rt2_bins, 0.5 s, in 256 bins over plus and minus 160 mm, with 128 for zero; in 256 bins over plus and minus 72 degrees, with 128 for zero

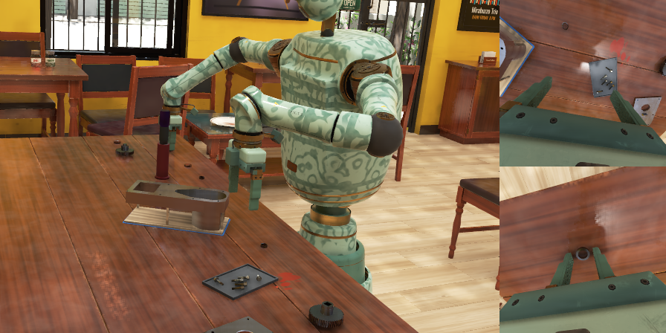R 329 -632 780, 1 0 -100, -1 100 0, 38. L 464 337 932, 0 0 -100, 1 100 0, 110. Base. Camera 1060 1613 1423, -41 -87 -29, -91 41 8

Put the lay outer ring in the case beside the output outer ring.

0 129 128 123 128 128 128 166 128 128 128 128 128 128 0 128 128 128
